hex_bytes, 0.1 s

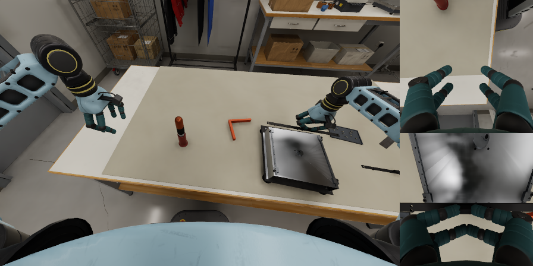R 485 491 370, -1 100 0, -98 -1 21, 12, tips 19 -15 108, 19 13 107, -19 5 107, -19 -5 107. L -303 360 296, -1 100 0, -18 0 -98, 50, tips 19 33 131, 19 -33 131, -19 -33 131, -19 33 131. Base. Head 0 55. Camera 611, 0 82 57, 100 0 0

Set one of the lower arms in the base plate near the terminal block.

8007FD85F81480A800FFF8008008008008008008008008008008008008008008008008008008CF800800800800800800800800800800800800800800800800800
